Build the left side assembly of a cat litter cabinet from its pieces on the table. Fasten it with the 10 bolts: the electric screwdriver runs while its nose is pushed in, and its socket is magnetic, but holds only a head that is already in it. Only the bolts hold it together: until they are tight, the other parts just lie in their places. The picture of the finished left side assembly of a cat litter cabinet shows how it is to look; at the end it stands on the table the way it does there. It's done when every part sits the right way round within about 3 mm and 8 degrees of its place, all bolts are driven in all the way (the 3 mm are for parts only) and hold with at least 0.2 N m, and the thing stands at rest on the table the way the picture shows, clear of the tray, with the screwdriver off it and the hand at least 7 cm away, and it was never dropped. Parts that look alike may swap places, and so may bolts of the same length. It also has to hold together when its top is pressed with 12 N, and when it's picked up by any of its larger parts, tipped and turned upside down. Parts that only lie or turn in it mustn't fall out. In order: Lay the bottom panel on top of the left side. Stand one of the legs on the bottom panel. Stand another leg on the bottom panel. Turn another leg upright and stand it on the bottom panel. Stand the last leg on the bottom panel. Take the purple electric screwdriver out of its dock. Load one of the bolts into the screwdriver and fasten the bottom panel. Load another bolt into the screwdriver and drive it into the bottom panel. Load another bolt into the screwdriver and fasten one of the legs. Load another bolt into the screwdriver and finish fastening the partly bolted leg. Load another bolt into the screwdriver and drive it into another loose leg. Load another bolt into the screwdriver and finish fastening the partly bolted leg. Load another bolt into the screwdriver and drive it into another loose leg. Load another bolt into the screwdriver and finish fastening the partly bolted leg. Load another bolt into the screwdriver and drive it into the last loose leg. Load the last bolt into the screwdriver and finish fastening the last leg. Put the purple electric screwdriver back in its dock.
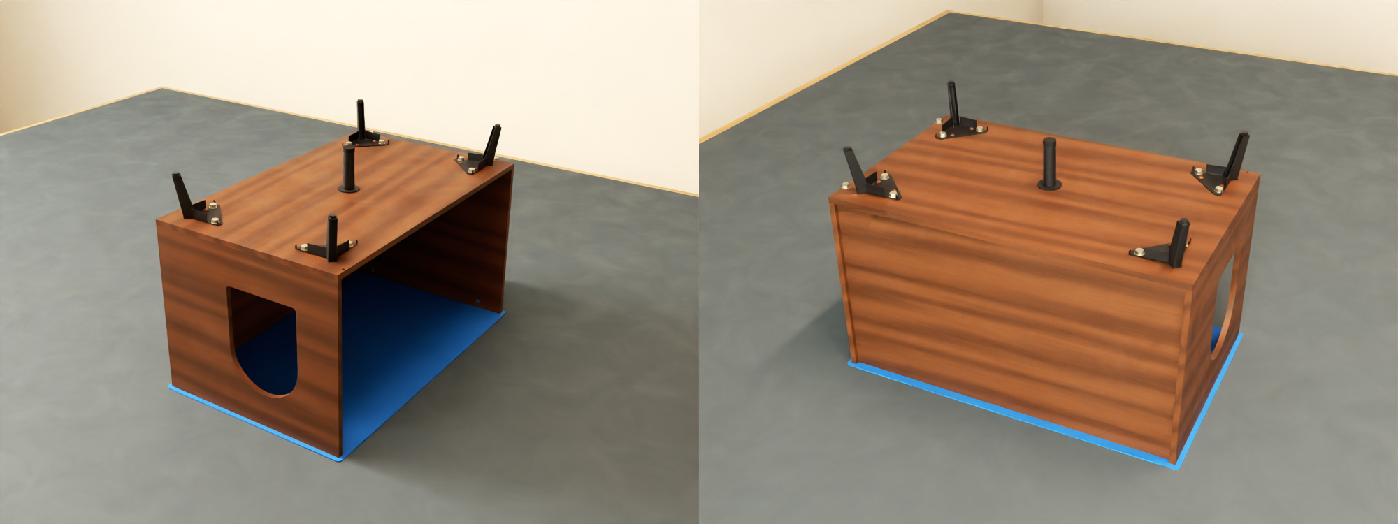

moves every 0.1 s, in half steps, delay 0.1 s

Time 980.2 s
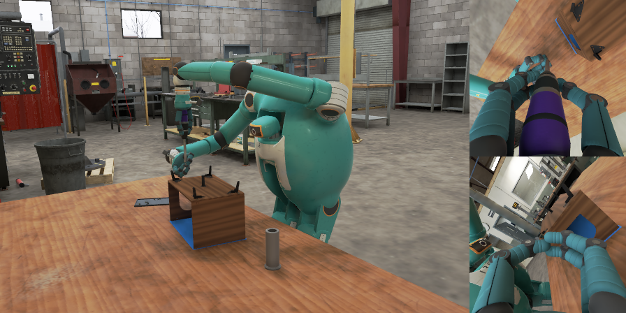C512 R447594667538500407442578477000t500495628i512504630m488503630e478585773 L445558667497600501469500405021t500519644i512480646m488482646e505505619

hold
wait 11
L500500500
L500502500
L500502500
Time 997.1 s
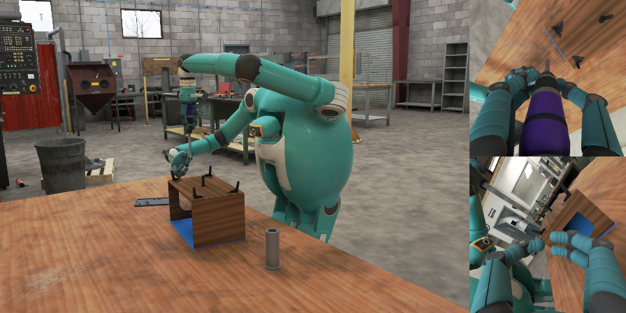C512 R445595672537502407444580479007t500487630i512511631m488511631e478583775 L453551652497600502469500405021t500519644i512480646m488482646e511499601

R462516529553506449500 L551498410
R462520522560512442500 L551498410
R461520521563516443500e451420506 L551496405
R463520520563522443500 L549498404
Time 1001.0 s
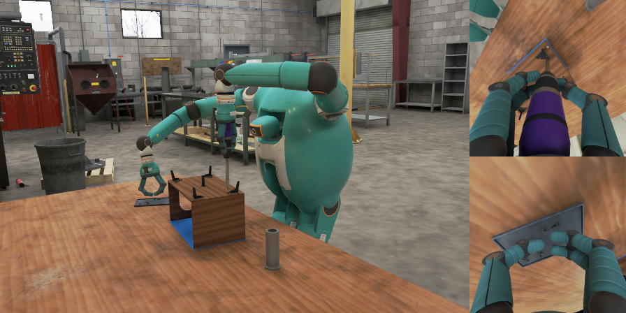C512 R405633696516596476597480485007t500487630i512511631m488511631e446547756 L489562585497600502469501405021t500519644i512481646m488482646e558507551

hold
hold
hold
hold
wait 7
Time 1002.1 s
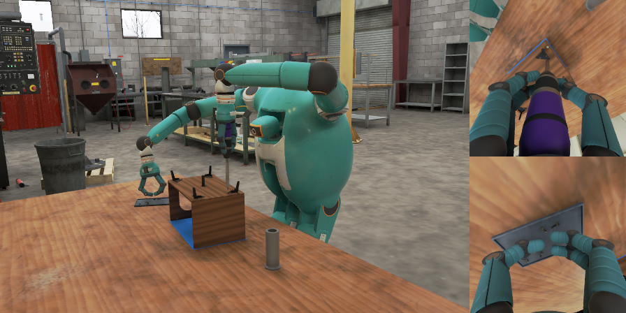C512 R405633696516596476597480485007t500487630i512511631m488511631e446547756 L489562585497600502469501405021t500519644i512481646m488482646e558507551

hold
hold
hold
hold
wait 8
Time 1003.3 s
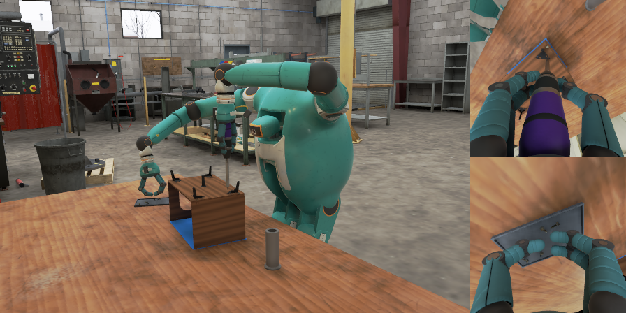C512 R405633696516596476597480485007t500487630i512511631m488511631e446547756 L489562585497600502469501405021t500519644i512481646m488482646e558507551

hold
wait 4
R500504500 L502500499
R501514502499498498500 L503502498
R501520502 L504504499
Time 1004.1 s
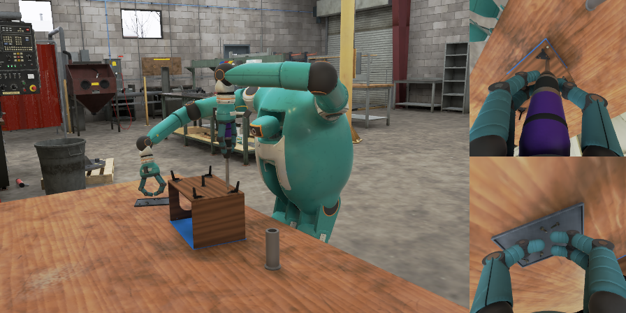C512 R405633696516596476597480485007t500487630i512511631m488511631e446547756 L489562585497600502469501405021t500519644i512481646m488482646e558507551

R500518500500498500500 L503506501
R498514501 L502504499
R499514503 L500502500
R500512500 L500500500
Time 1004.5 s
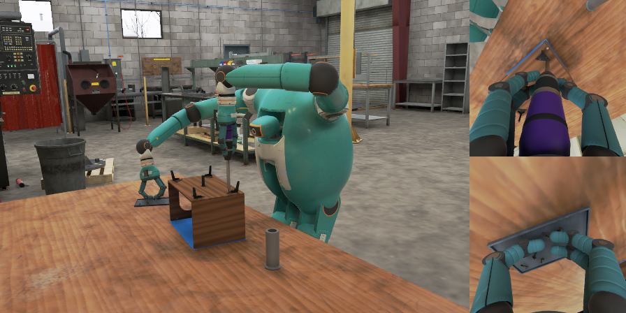C512 R405637697517596476597480487007t500487630i512511631m488511631e446549755 L490563584497600502469501405021t500519644i512481646m488482646e558508550

hold
R503506501
hold
hold
Rt500499502
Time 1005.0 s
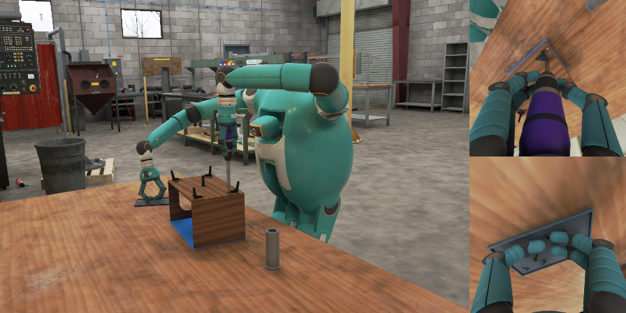C512 R405638697516596476597480487006t500488628i512511631m488511631e446550754 L490564584497600502469501405021t500519644i512481646m488482646e558508550

hold
hold
Rt500498503
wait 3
Rt500497503
hold
L500500500
L498502501
R503506501499500498500 L497502499
Rt500497503 L497502499
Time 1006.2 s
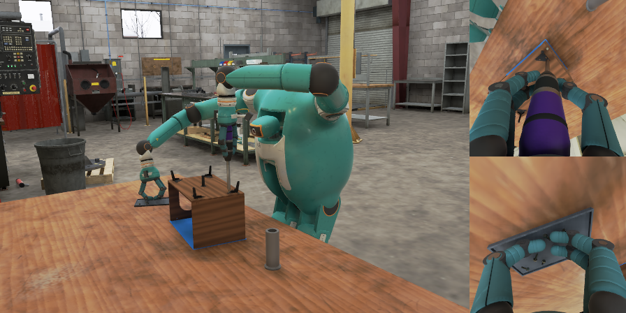C512 R405638697516596476597480487006t500488629i512511631m488511631e446550754 L490564584497600502469501405021t500519644i512481646m488482646e558508550

L500504500
Rt500496503 L501504502
hold
L500500500
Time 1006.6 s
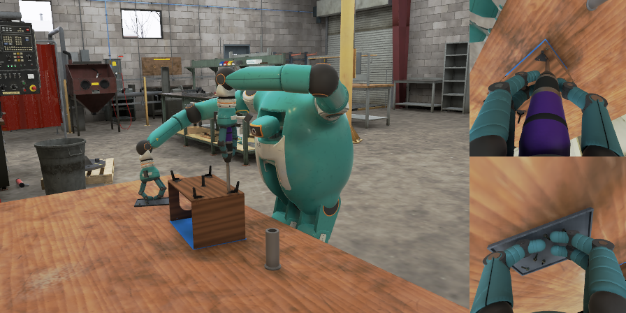C512 R405638697517596476597480487006t500488629i512511631m488511631e447550754 L490565584497600502469501405021t500519644i512481646m488482646e558509550

hold
hold
hold
hold
Rt500496504
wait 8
L497502499
hold
Rt500495503 L500502500500504500500
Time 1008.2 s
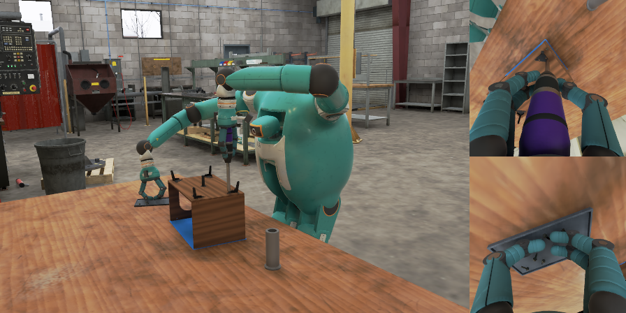C512 R405638697516596476597480487007t500488630i512511631m488511631e447550755 L490566584497600502469501405021t500519644i512481646m488482646e558509550

L500500500500522500500
L498500501500538500500
L500500500500512500500
L502500499500472500500
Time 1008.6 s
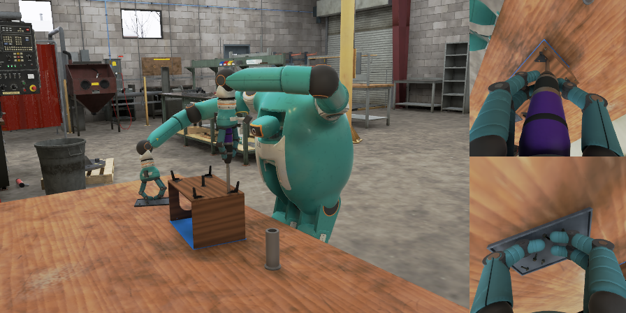C512 R405638697517596476597480487007t500487630i512511631m488511631e447550755 L490566584497600502455501411021t500519644i512481646m488482646e558510550

L500500500500448500500
L498498501500448500500
Rt500496503 L497498502500484500500
L496498501500528500500
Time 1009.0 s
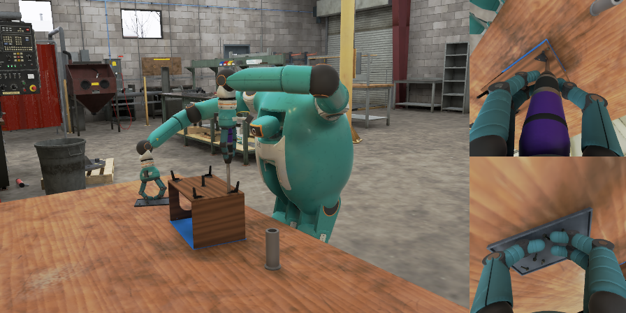C512 R405638697517596476597480487007t500487629i512511631m488511631e447550755 L490566584497600501482500402021t500519644i512481646m488482646e559509550

L497498499500552500500
L497498499500552500500
L498500501500516500500
L500500500501474502500e504490502
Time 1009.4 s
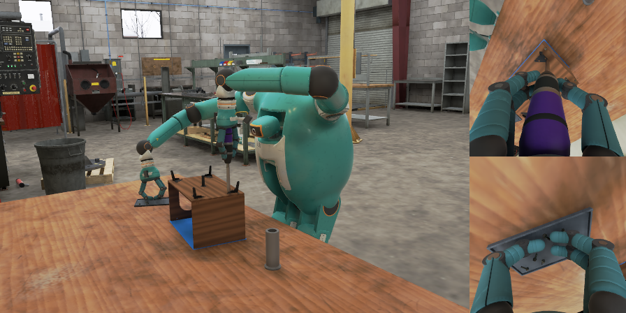C512 R405638697517596476597480487007t500487629i512511631m488511631e447550755 L490566584497600502456500410021t500519644i512480646m488482646e558510550

L500498500501470502500
L498498501500486500500
L498500501
hold
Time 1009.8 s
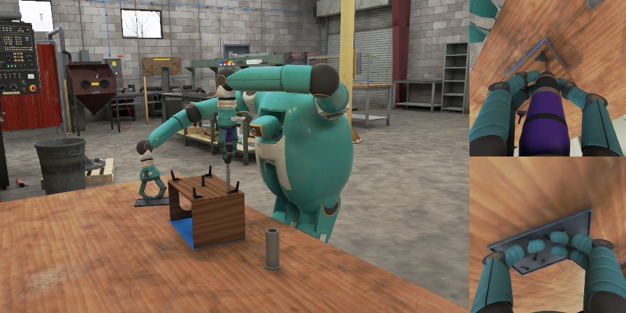C512 R405638697517596476597480487007t500487629i512511631m488511631e447550754 L490566584497600502468501405021t500519644i512481646m488482646e558509550

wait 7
L500498500
L500494500500498500500
hold
hold
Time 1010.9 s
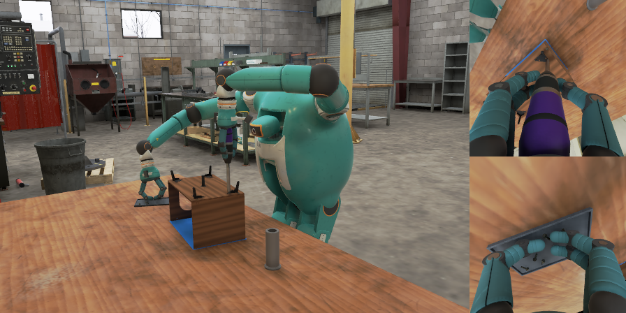C512 R405638697517596476597480487007t500487629i512511631m488511631e447550754 L490566584497600502469501405021t500519644i512481646m488482646e558509550

hold
L498500501
L500502500
L500504500500502500500
L500502500500518500500
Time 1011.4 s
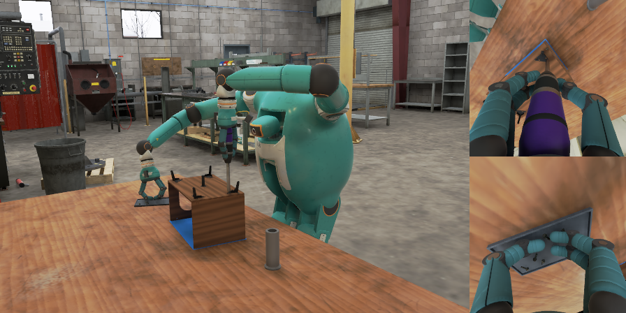C512 R405638697517596476597480487007t500487629i512511631m488511631e447550754 L490566584497600502469500405021t500519644i512481646m488482646e558509550

L500500500500538500500
L498498501500516500500
L498498501500474500500
Rt500496504 L498500501500450500500
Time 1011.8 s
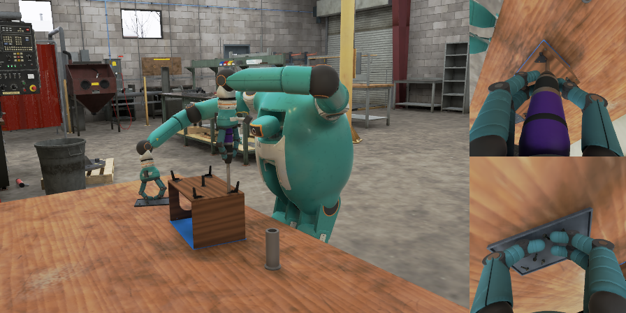C512 R405638697517596476597480487007t500487629i512511631m488511631e447550754 L490566584497600502459500409021t500519644i512481646m488482646e559510550

L497500499500448500500
L499500498500482500500m500520492
L499500498500524500500
L500500500500550500500
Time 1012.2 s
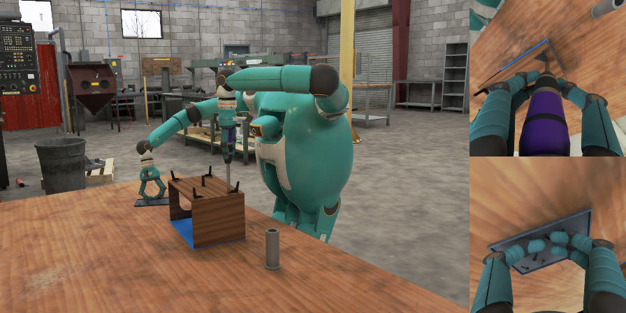C512 R405638697516596476597480487007t500487630i512511631m488511631e447550754 L490566584497600501479500402021t500519644i512480646m488482646e558509550

Rt500496503 L500500500500554500500
L500500500500520500500
L497500499500476500500
L497500499500468500500
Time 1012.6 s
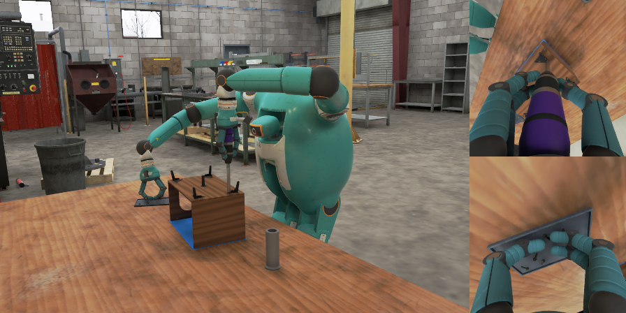C512 R405638697516596476597480487007t500487630i512511631m488511631e447550754 L490566584497600502458500409021t500519644i512481646m488482646e559510550

L497500499500484500500
hold
hold
L500500500
hold
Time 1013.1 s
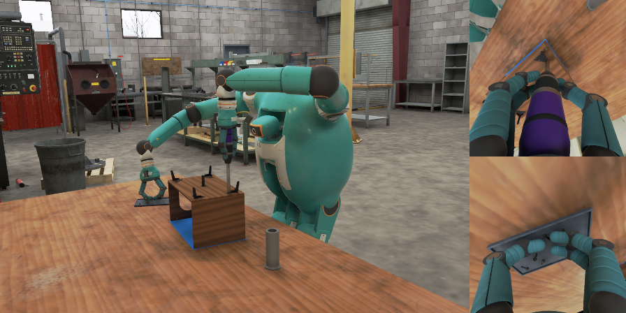C512 R405638697516596476597480487007t500487630i512511631m488511631e447550754 L490566584497600502469501405021t500519644i512480646m488482646e558510550

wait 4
Rt500496502 L498502501
L498506501
L498510501
hold
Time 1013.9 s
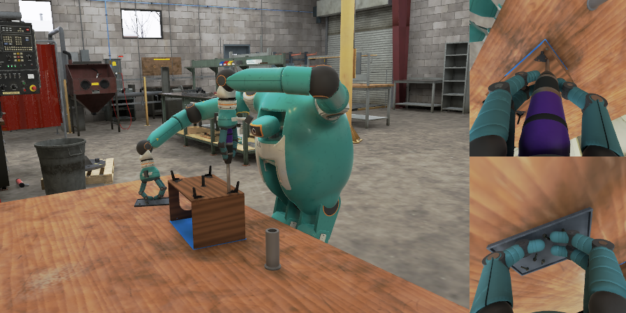C512 R405638697517596476597480487007t500487629i512511631m488511631e447550754 L490566584497600501469500405021t500519644i512480646m488482646e559510550

L499508498
L499508498
L499510498
hold
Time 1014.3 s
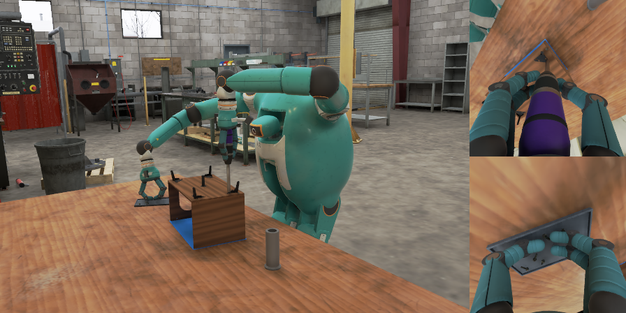C512 R405638697517596476597480487007t500487629i512511631m488511631e447550754 L490567584497600501469500405021t500519644i512480646m488482646e558510550

Rt500497503
hold
hold
Le498514497
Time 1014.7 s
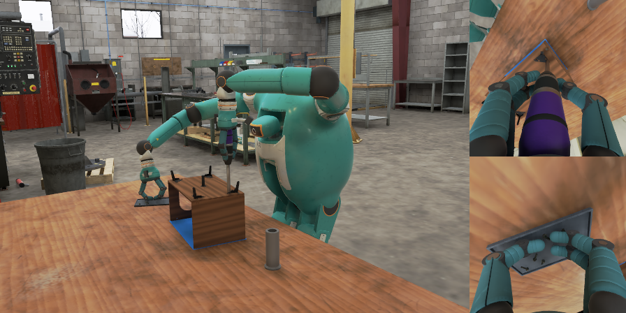C512 R405638697517596476597480487007t500487629i512511631m488511631e447550754 L490567584497600502469500405021t500519644i512480646m488482646e558511550

L498510501
Rt500498502
Rt500501500i500498499m500498499
Rt500503499i500497499m500497499
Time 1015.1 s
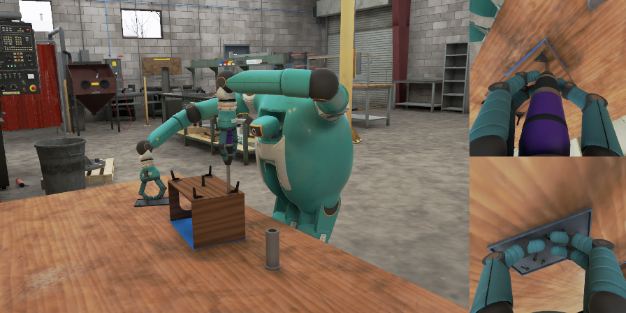C512 R405638697516596476597480487007t500487629i512511631m488511631e446550754 L490567584497600501469500405021t500519644i512480646m488482646e558512549

Rt500504498i500496498m500496498
Rt500504498 L500510500
R502504499t500503499i500497499m500497499
hold
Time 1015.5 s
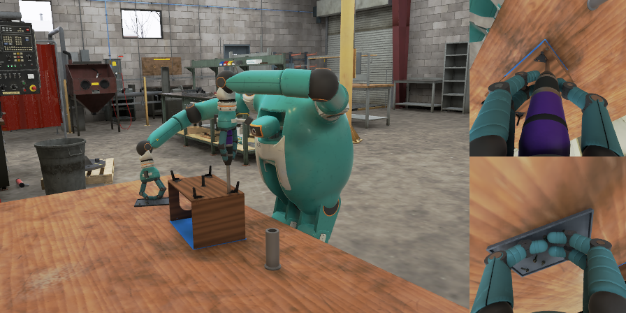C512 R405638697517596476597480487000t500492627i512507629m488508629e446550754 L490568584497600501469500405021t500519644i512480646m488482646e558512549

Rt500502500i500498500m500498500
Ri500497500m500498500 L499510498
hold
R502502499t500503499i500497499
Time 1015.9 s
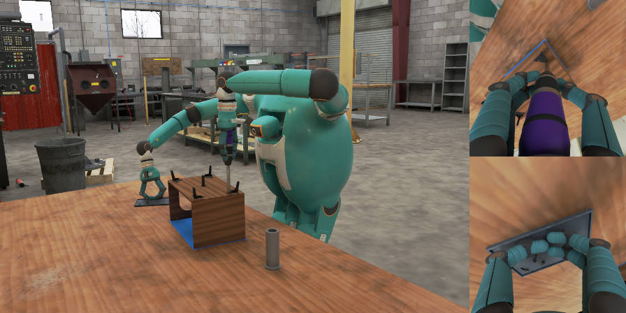C512 R405638697517596476597480487000t500492627i512507629m488505629e447550754 L490568584497600501469500405021t500519644i512480646m488482646e558512549

Rm500499500 L500512500
Ri500497499
R499498498i500496499m500499500 Lt500471485
R499494498
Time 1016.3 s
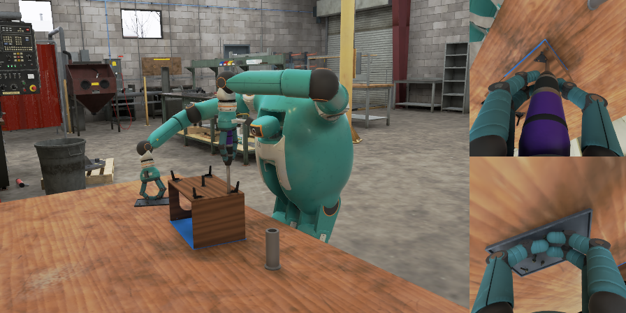C512 R405638697517596476597479487000t500492628i512507629m488504629e446550754 L490568584497600501469500405021t500519644i512480646m488482646e558512549

R499490498
R499484498t500503499i500495498m500499500
R500480500t500503499
R498482501m500498500
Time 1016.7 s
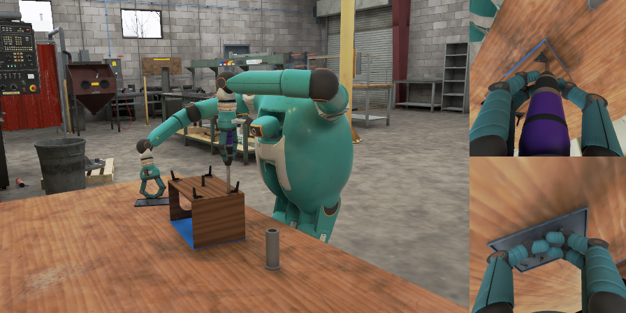C512 R405636696517596476597479487000t500493628i512506630m488504629e446549755 L490568584497600501469500405021t500519644i512480646m488482646e558512549

R497490499
R499496498m500498499
Rt500504498i500496498
L499512498
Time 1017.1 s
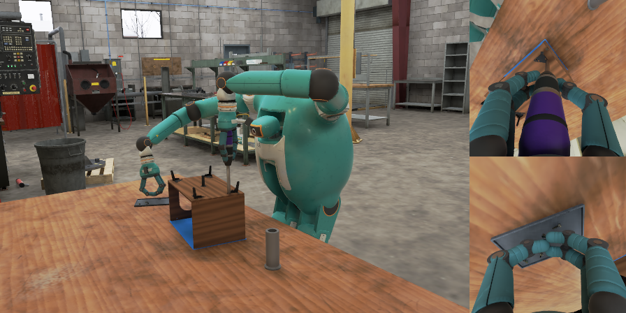C512 R405633697517596476597479487000t500494628i512506630m488503629e446547756 L490568584497600501469500405021t500519644i512480646m488482646e558512549

hold
hold
hold
hold
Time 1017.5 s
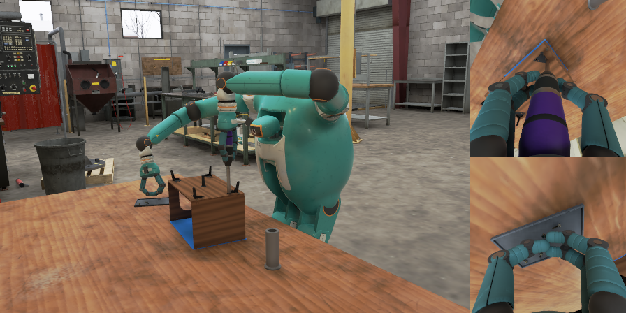C512 R405633697517596476597479487000t500494628i512506630m488503629e446547756 L490568584497600501469500405021t500519644i512480646m488482646e558512549

R500490500 L500510500
R500472500
R502450499496494501500 L500510500
R507436496491484501500
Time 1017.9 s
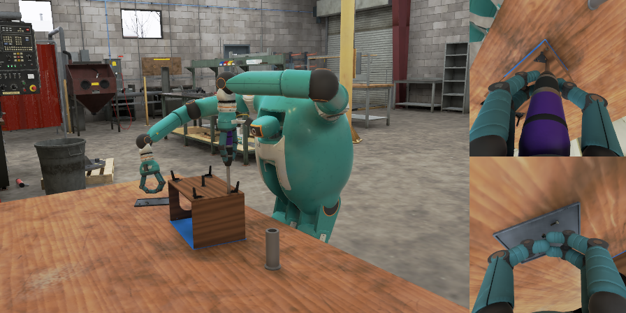C512 R405629697517595475597480487000t500494628i512506630m488503629e447546757 L490568584497600501469500405021t500519644i512480646m488482646e558512549

R518434488479468504500
R527442480465450508500 L500512500
R536458479455438512500
R539470475450434518500 Li500526489
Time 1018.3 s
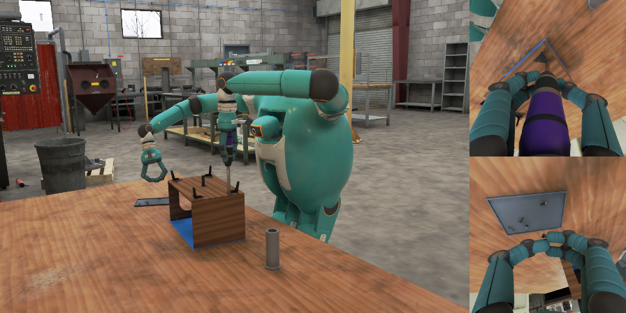C512 R410616693521590463597485519000t500494628i512506631m488503629e449540763 L490568584497600501470500405021t500519644i512480646m488483646e558512549

R540478474446434523500
R540480474446436528500
R537480473444440532500
R539480472442442535500
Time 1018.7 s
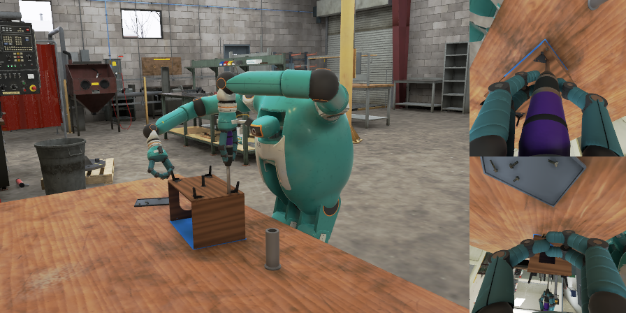C512 R419610687529576442577518562000t500494628i512506631m488503629e453543770 L490568584497600501469500405021t500519644i512480646m488483646e558513549

R539480472442446540500e521530522
R539480472440452544500
R539480472438456545500
R538480471438460548500 L499510498
